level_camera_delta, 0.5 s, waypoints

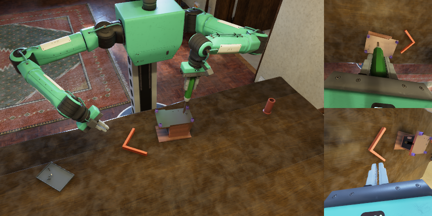R -241 920 781, 56 81 16, 68 -56 47, 6. L 140 746 879, -10 100 -1, -96 -10 -27, 29. Camera 1096, 2 71 71, 100 -2 0

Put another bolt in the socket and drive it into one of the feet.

R434528471539576530502 L533525502503500490472
